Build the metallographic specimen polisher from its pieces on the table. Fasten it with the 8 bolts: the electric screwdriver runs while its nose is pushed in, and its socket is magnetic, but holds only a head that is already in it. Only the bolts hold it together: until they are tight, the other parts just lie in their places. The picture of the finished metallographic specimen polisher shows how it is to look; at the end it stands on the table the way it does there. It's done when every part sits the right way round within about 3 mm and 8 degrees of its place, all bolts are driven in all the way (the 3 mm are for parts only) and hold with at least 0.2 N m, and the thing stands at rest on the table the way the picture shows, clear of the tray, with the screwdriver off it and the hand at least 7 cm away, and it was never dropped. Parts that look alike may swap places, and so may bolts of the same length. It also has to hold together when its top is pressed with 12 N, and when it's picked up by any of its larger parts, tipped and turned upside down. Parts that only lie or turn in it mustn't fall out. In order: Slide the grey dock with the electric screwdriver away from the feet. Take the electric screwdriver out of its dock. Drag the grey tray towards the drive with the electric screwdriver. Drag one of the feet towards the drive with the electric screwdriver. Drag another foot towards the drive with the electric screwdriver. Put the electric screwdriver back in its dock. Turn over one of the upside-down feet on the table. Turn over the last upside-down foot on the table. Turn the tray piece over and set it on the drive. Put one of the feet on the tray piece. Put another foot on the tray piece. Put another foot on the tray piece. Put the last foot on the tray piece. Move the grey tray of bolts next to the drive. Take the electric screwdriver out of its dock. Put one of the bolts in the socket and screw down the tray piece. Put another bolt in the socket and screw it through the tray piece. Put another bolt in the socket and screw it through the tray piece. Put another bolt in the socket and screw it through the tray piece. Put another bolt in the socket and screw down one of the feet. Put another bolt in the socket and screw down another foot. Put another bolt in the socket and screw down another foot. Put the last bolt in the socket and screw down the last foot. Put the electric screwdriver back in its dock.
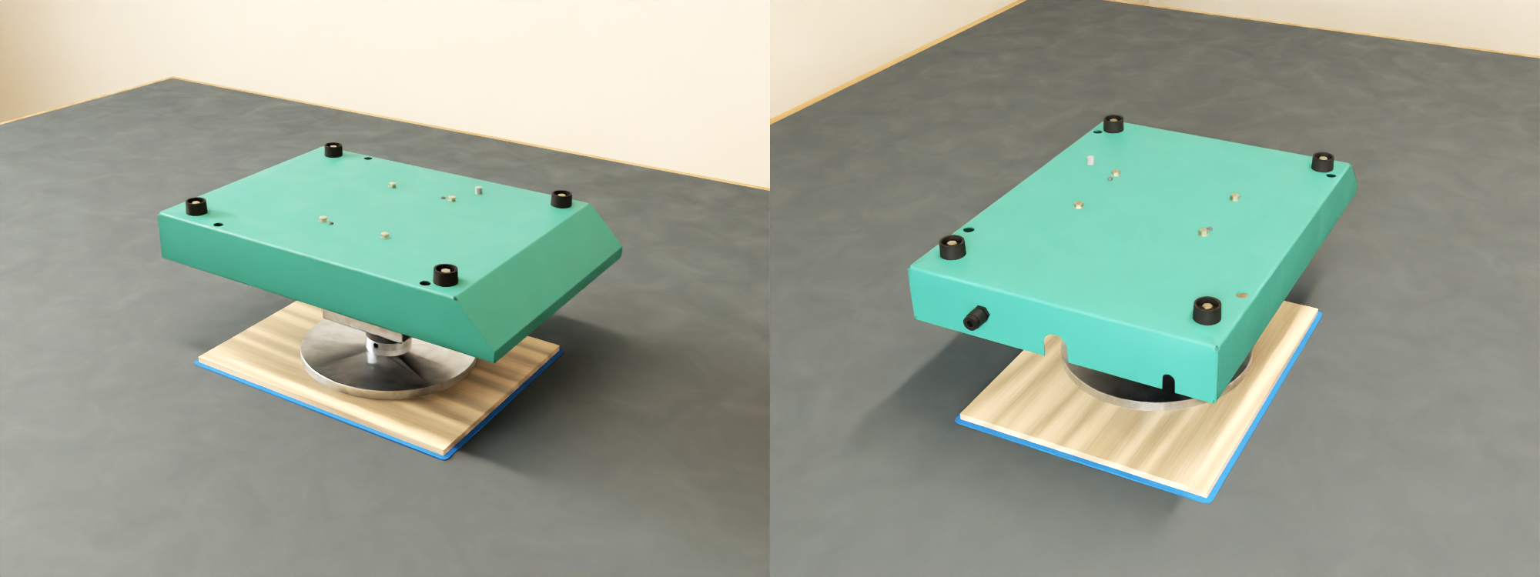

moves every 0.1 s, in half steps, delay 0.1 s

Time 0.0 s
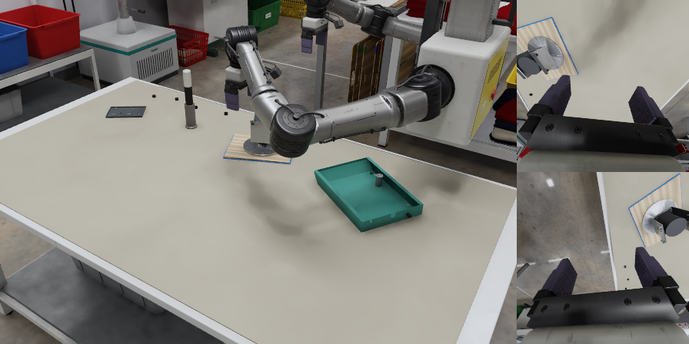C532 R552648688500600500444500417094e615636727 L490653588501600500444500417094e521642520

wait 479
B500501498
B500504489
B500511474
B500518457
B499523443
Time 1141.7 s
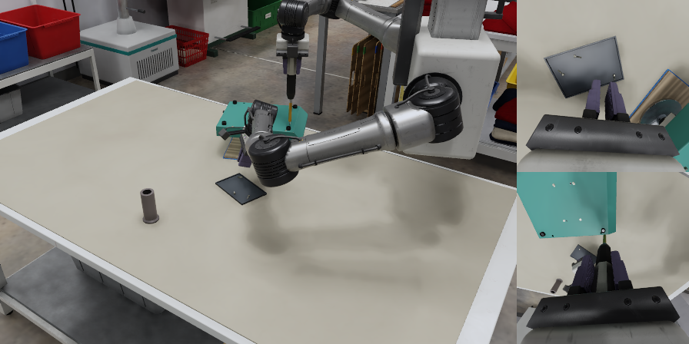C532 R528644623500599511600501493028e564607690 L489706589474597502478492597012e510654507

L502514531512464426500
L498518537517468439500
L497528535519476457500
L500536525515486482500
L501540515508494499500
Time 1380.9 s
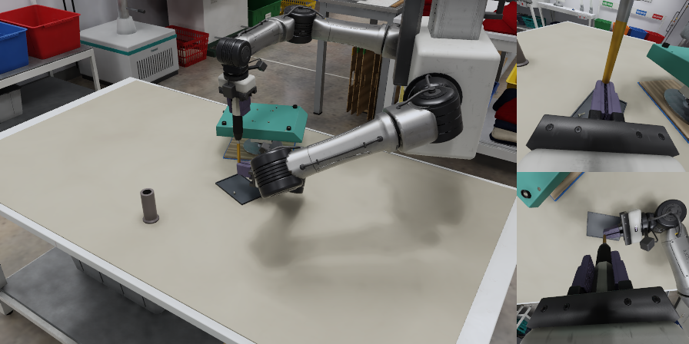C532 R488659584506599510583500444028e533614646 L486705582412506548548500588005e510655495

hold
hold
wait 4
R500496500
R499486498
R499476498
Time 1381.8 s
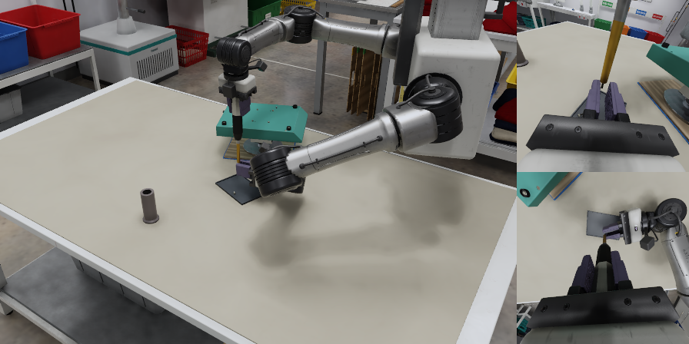C532 R488659584506599509583500444028e533614646 L486705582412506548548500588012e510655495

R499472498
R498478501 L500502500
R498488501
hold
hold
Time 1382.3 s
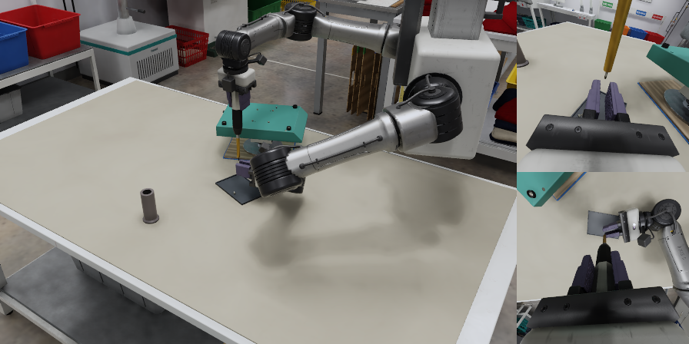C532 R488654584506599510583500444028e533611645 L485705582412505548548500588012e510655495

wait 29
R501496502
R500486511
R500474523
R497456541500498500500
R495444559500496500500e519468538
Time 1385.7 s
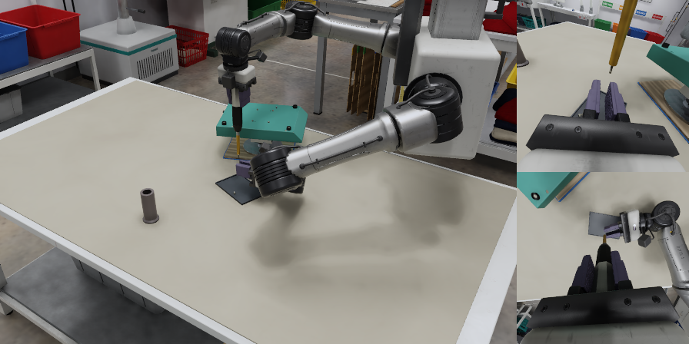C532 R488652586506599509583500444028e534610647 L486705582412505548548500588012e510655495

R493450577498492501500
R492470587500484500500
R492488594500478500500
R492498598500476500500e531500559
R491502601500476500500
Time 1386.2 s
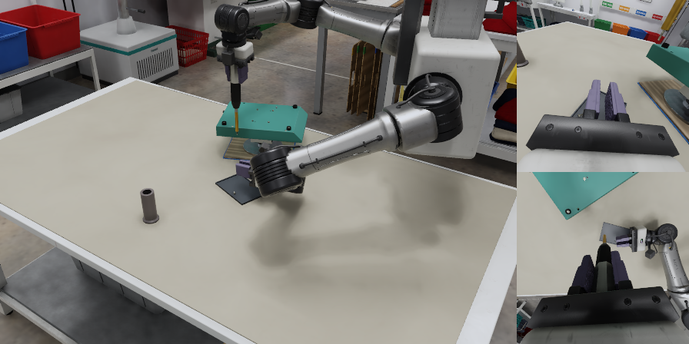C532 R486643607505599510588500453028e540606660 L486705582412505548548500588012e510655495

R491500601500474500500
R494500599500474500500
R497500601501474502500
R496498603500474500500e538500548
R494498604500474500500
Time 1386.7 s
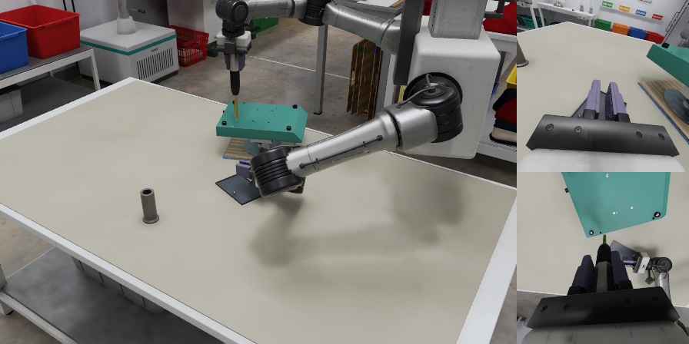C532 R484643633502599511597500475028e549608675 L486705582412505548548500588012e510655495

R493496602500474500500
R494500597500474500500
R495498591501480502500
R495500582501486502500
R495500576500492500500
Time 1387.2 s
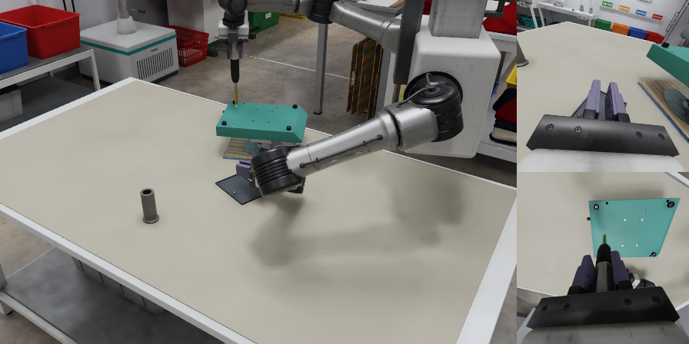C532 R483643660500599511600500498028e557609684 L486705582412505548548500588012e510655495

R496500567500496500500e514496510
R496498550
R495496535
R496496518
R498500507
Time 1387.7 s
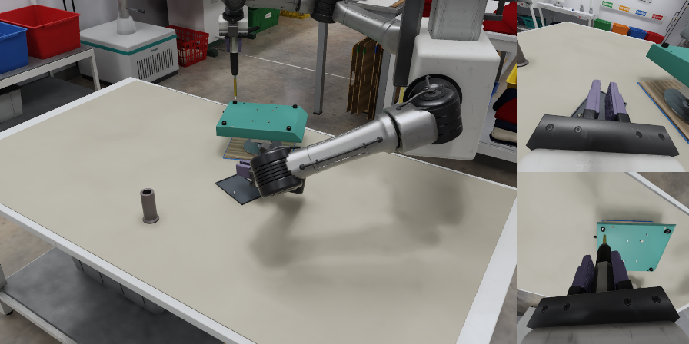C532 R482644675499599511600500502028e560609687 L486705582412505548548500588012e510655495

hold
hold
hold
hold
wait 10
L500500500499496492500
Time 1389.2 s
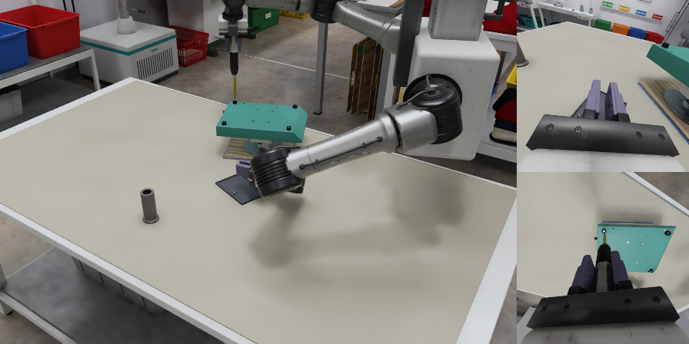C532 R481644676499599511600501502028e561610687 L486705582412505548548500588012e510655495

L500502500498492482504
L502502499497486467500
L505504496496480453500e496482499
L506506494497472436500
L506508494496464423505
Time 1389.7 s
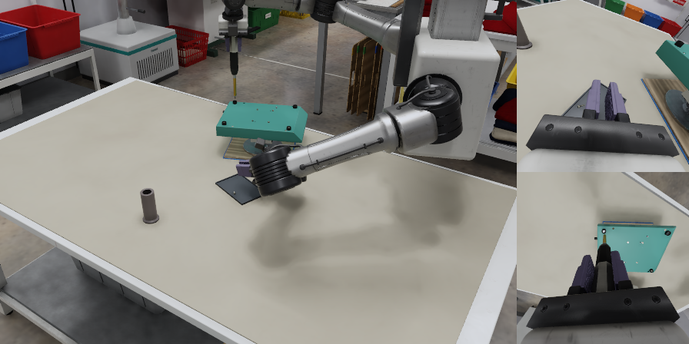C532 R481644676499599511600501502028e561609687 L486706581412526539538492592012e510653495

L506508494499458418505
L505504496503454416504
L503504497508448419497
L503506497512444424500e500502513
L501510497514436430500
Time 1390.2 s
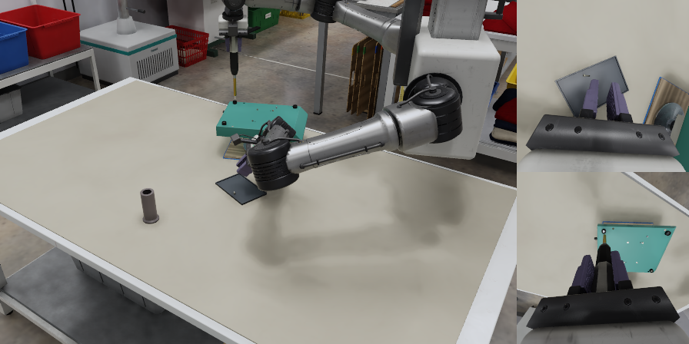C532 R481644676499599511600501502028e561609687 L488707580443581511488479597017e509650496

L497508499514430436500
L493510498514424444500
L489512498513418453500
L483514495511414464500
L482516496509412476500
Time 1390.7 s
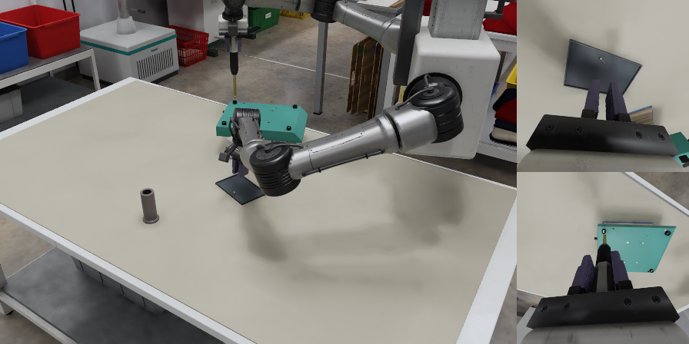C532 R481644676499599511600501502028e561609687 L486710580491600503423491563014e510656499

L483516493506418485500
L487516492502428495500e507514495
L489520493502444499500
L492526494500460500500
L495530498500478500500
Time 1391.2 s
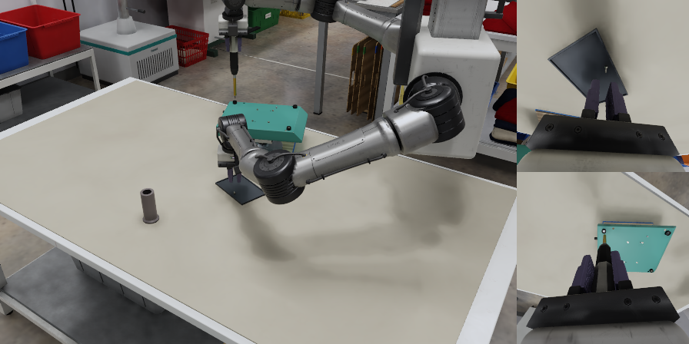C532 R481644676499599511600501502028e561609687 L483714578501600506400501499014e513661499

L498528501
L501520502
hold
hold
hold
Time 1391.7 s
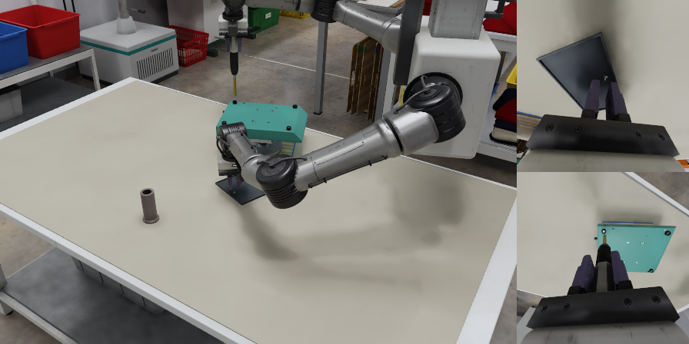C532 R481644676499599511600501502028e561609687 L482720578500600506401501489014e514665500

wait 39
L498506501
L497512503
L497516503
L499514503
L500512500
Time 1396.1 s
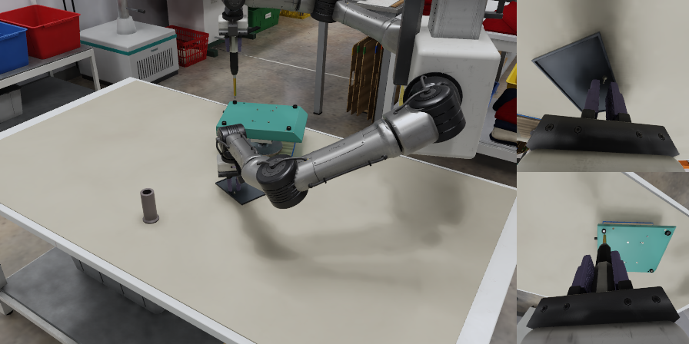C532 R481644676499599511600501502028e561609687 L482722578500600506401501489014e514665501

L500508500
L500504500
hold
L498500501500498500493
hold
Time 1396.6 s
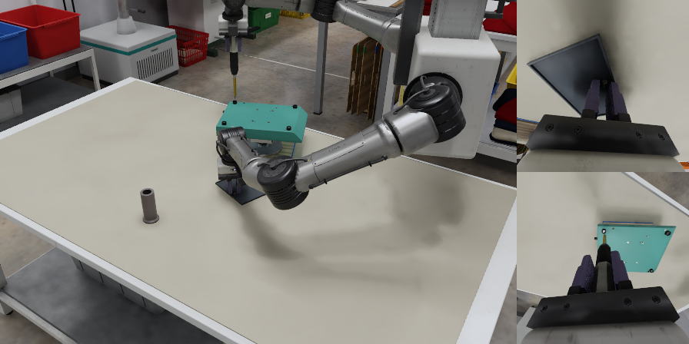C532 R481644676499599511600501502028e561609687 L482724578500600506401501489014e515666501

L500500500
hold
hold
L500502500500500500497
hold
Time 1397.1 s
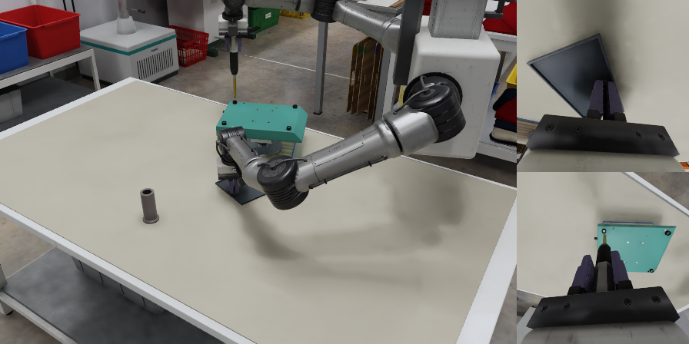C532 R481644676499599511600501502028e561609687 L482723578500600506401501489003e515666501

L500506500500500500507
hold
L500500500
hold
hold
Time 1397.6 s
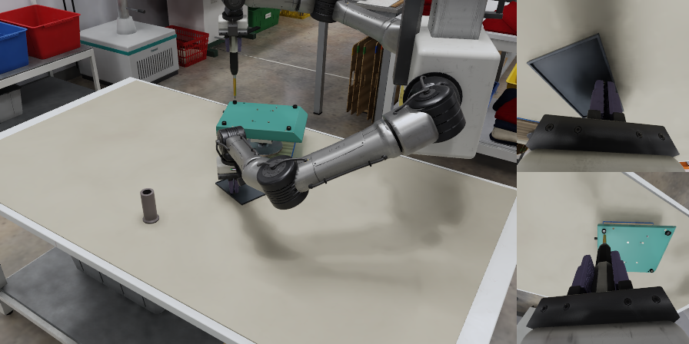C532 R481644676499599511600501502028e561609687 L481723578500600506401501488004e515666501

hold
hold
hold
hold
hold
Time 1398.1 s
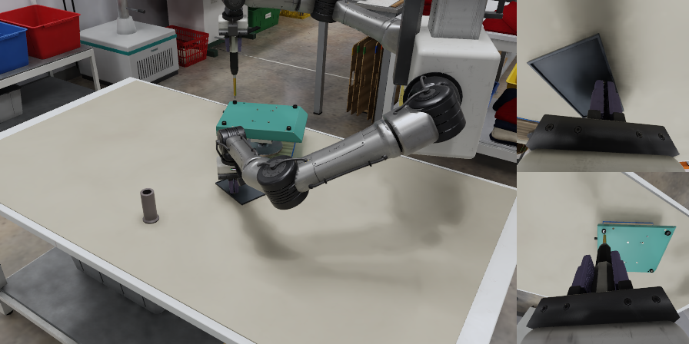C532 R481644676499599511600501502028e561609687 L482723578500600506401501488004e515666501

hold
L501504502
L501506502502502499500
L501508502
hold
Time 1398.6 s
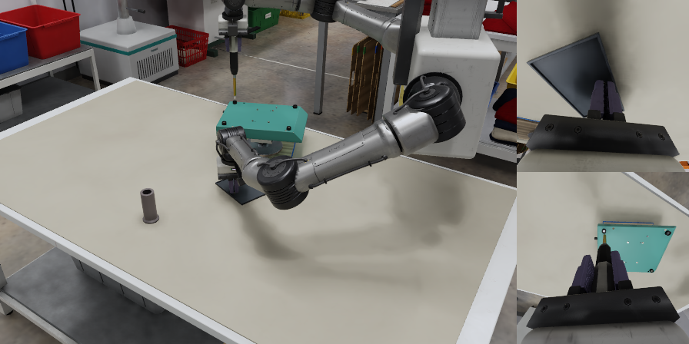C532 R481644676499599511600501502028e561609687 L481723578500600507401501489004e515666501

hold
hold
hold
hold
hold
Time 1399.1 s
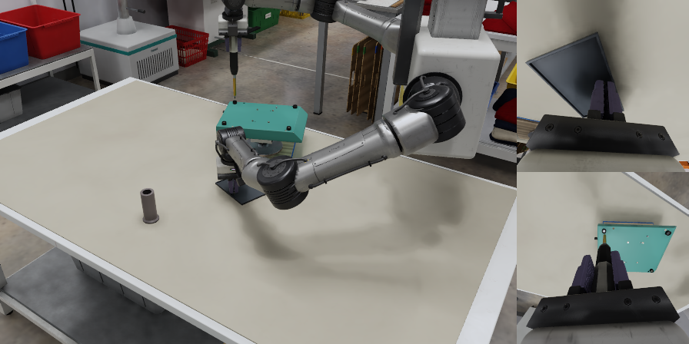C532 R481644676499599511600501502028e561609687 L481723578500600506401501489004e515666501

hold
L503506501500500500510
L503504501
L502504499
L502508499
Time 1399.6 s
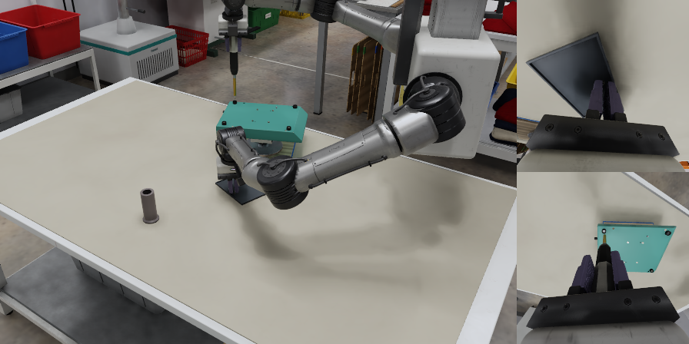C532 R481644676499599511600501502028e561609687 L481723578500600506401501489011e515666501

L499506498500500500493
hold
hold
hold
hold
hold
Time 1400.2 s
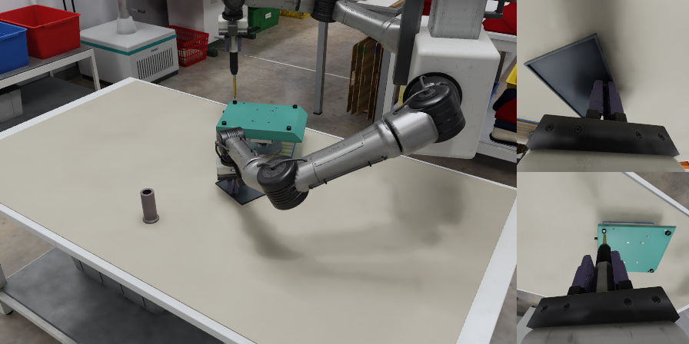C532 R481644676499599511600501502028e561609687 L481724578500600506401501489006e515666501

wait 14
L509506501
L511506502
L516506503
L518506504
hold
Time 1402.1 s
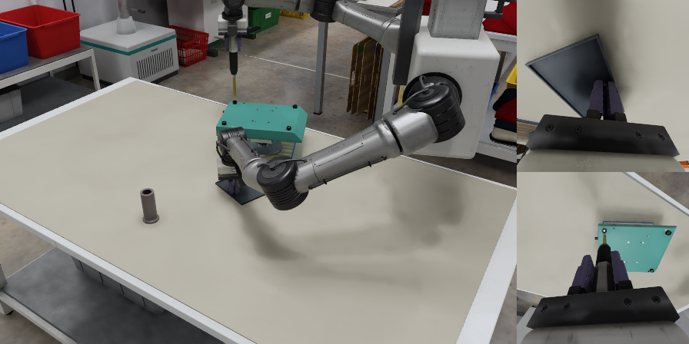C532 R481644676499599511600501502028e561609687 L482724578499600506401500489006e515667501

L510506503501500497508
hold
L503504501500500500500
hold
hold
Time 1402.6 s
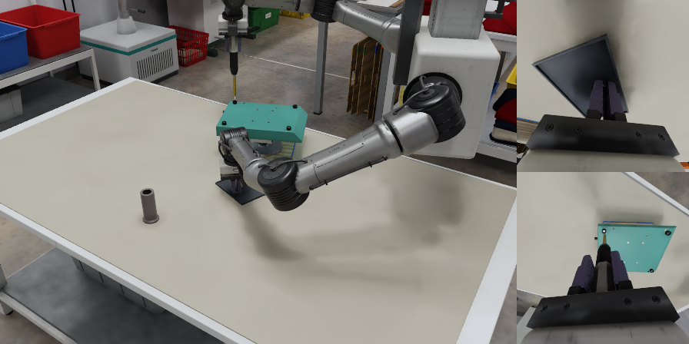C532 R481644676499599511600501502028e561609687 L484724579500600506401501489009e515667501

L498500501
hold
L498490501
L501482502
L500478506
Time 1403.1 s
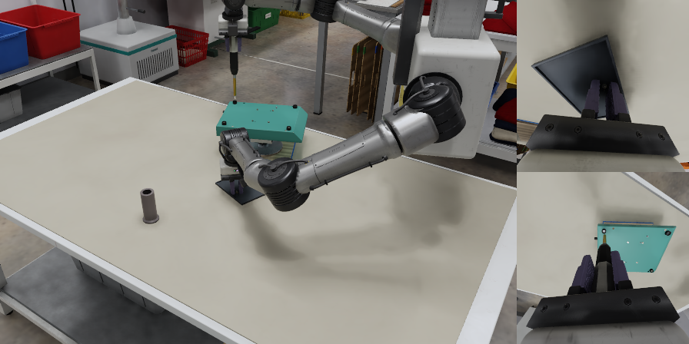C532 R481644676499599511600501502028e561609687 L484724579500600506401501489014e515667501

L497482510
L499488509
hold
hold
hold
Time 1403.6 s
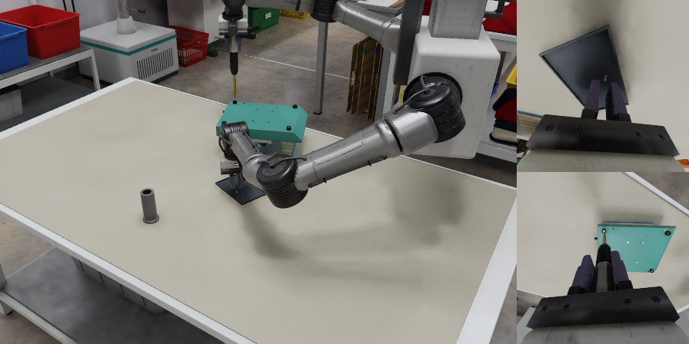C532 R481644676499599511600501502028e561609687 L484720580500600506401501489014e515665502

L498500501
hold
hold
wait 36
L498496501500498500503
L499482503500494500500
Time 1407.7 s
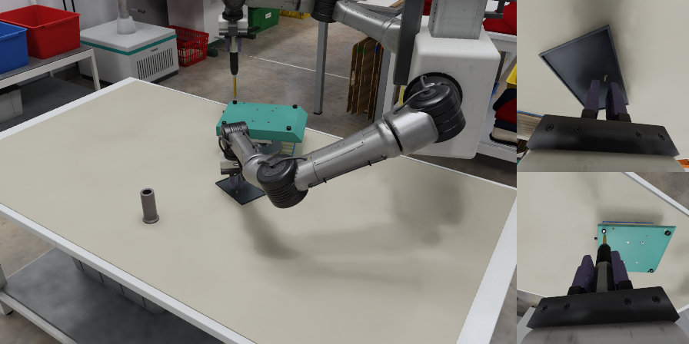C532 R481644676499599511600501502028e561609687 L484720580500600506401501489014e515665502

L498476505500492500500
L494486506500488500497
L494504506500488500500
L497516503
L498520501
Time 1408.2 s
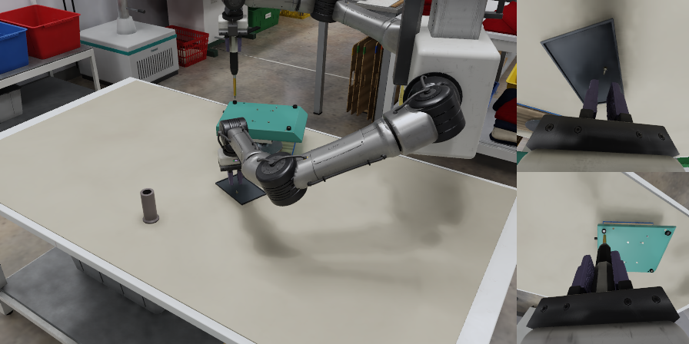C532 R481644676499599511600501502028e561609687 L483718581499600506402501481017e514665503

L497512499500500500505
hold
L500500500
hold
hold
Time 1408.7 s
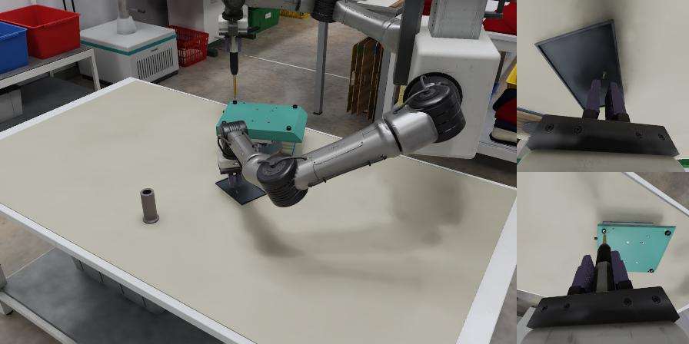C532 R481644676499599511600501502028e561609687 L482720581499600506402501480012e515666503

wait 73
R499500503 L500502500
R498508505 L501510502500498500500
R496516508 L501516502500496500500
R498516507 L503518501
R499512504 L502514499
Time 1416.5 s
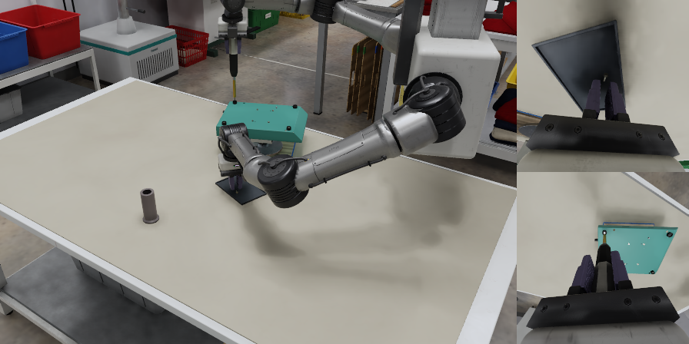C532 R481646677499599511600501502028e560610687 L483722581500600506402501479012e515667504

R498506501 L503510501
R498504501 L501508502
R501502502
R501502502 L500500500500500500494
R500502500
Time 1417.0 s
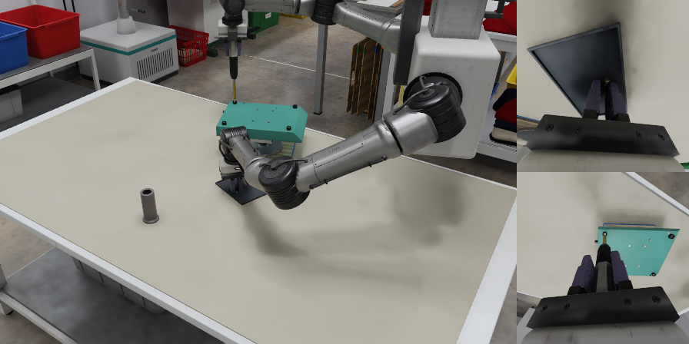C532 R481648678499599511600501502028e561611687 L483725581499600506402501479012e516668504

R500504500
R502506499 L498500501
R504508499
L502500499500500500497
L502500499
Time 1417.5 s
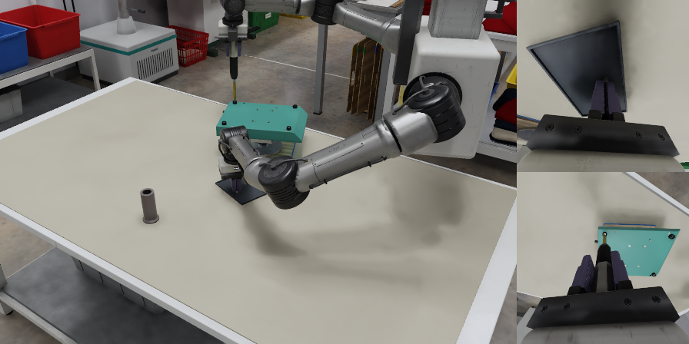C532 R481648678499599511600501502028e561611688 L483725582499600506402501479002e516668504

L501502497500500500504
hold
R502498499500500500500 L502500499
hold
R500502500
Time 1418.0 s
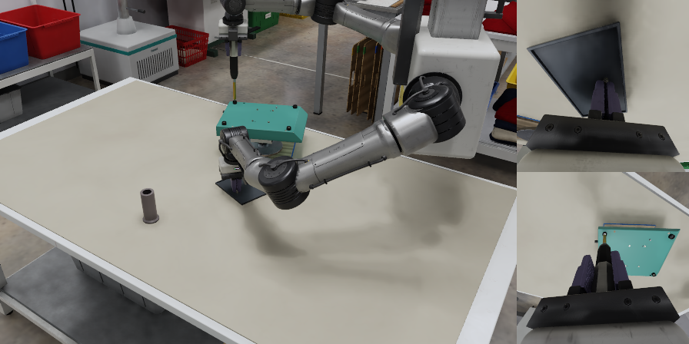C532 R481648677499599511600501502028e561611688 L483725581499600506402501479002e516668504

hold
hold
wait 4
L497500499
R500508500500500500500 L496502499
R500510500 L496502499
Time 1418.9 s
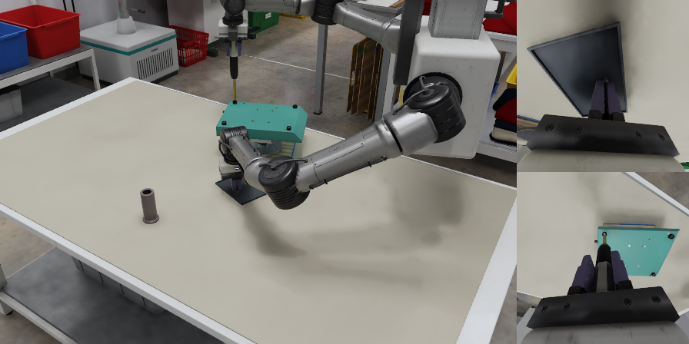C532 R481648678499599511600501502028e561611688 L483725581499600506402501479002e516668504

hold
R502508499
hold
hold
hold
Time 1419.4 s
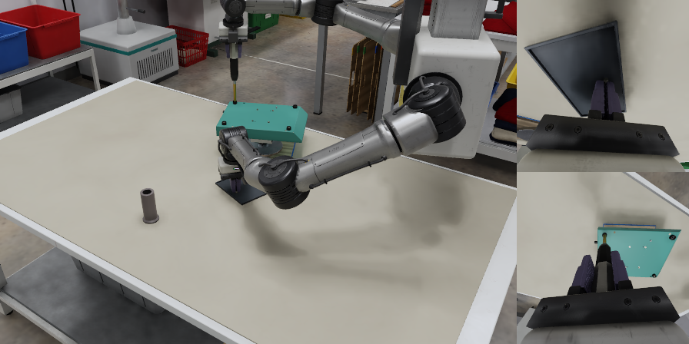C532 R481650678499599511600501502028e561612688 L482725581499600506402501479002e516668504

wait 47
R500500500
R500502500
R500504500
R500508500
R500510500
R500512500
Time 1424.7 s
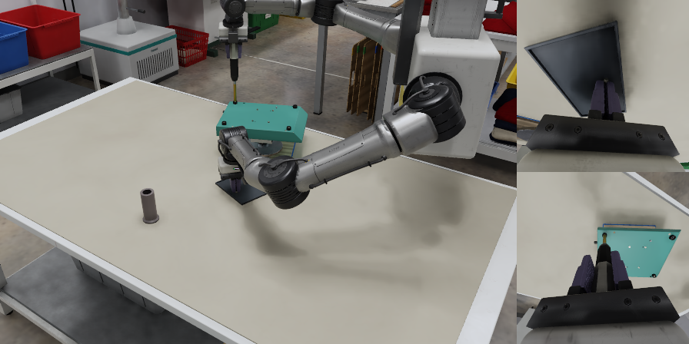C532 R481650678499599511600501502028e561612688 L482725581499600506402501479002e516668504

hold
hold
hold
hold
hold
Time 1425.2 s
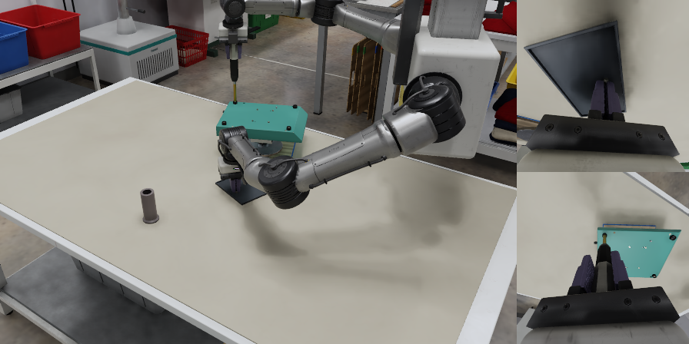C532 R481651678499599511600501502028e561613688 L482725581499600506402501479002e516668504

hold
hold
hold
hold
hold
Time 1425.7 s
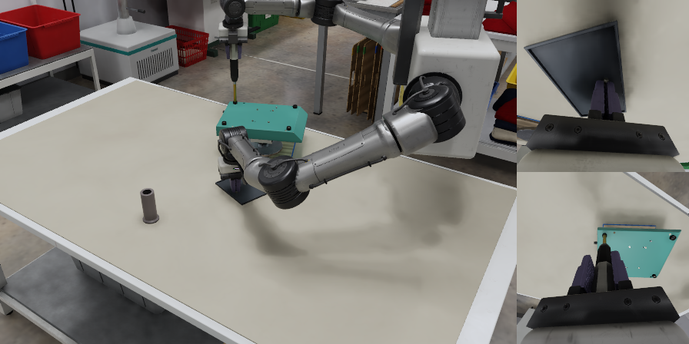C532 R481651678499599511600501502028e561613688 L482725581499600506402501479002e516668504

hold
hold
hold
hold
hold
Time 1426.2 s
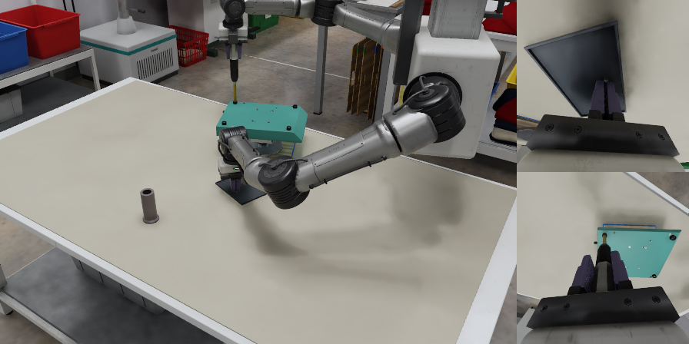C532 R481651678499599511600501502028e561613688 L482725581499600506402501479002e516668504

hold
hold
hold
hold
hold
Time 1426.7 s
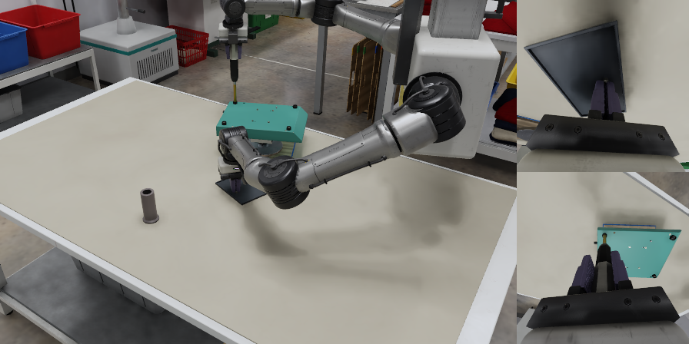C532 R481651678499599511600501502028e561613688 L482725581499600506402501479002e516668504

hold
hold
hold
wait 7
L500500500
R499508498 L500488500
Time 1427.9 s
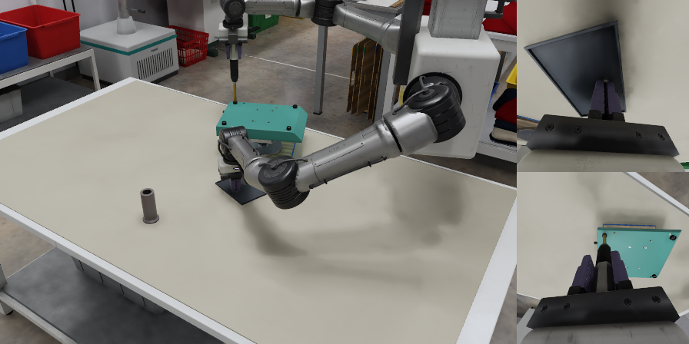C532 R481651678499599511600501502028e561613688 L482725581499600506402501479002e516668504

L502472499
R499510498 L501456497500506500500
L501450497500516500500
L504462501500528500500
R500508500 L510478503498540501500
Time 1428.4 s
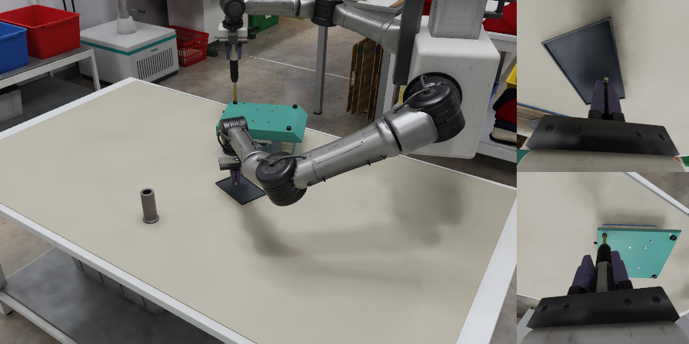C532 R481651678499599511600500502028e561613688 L483716582500600506401501487002e514665503

R500510500 L512486504497558503500
L514486504498572505500
L515486499496580512500
R499510498 L514484497494586519500e487470488
L514486497491586529500
